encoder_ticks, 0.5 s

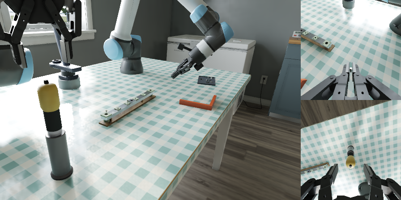R joints -14 -8 108 100 90 1, 508 -392 277, -1 0 -100, -26 -97 0, 63. L joints -5 19 107 84 76 19, 447 261 89, -63 -31 -71, -48 88 5, 6. Camera 843 -585 342, -49 78 -39, 84 54 3
1891,1960,3273,3181,3073,2064,63,1989,2269,3270,3006,2909,2264,6

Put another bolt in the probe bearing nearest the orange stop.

1891,1960,3272,3180,3073,2063,63,2107,2422,3131,2766,2769,2191,0
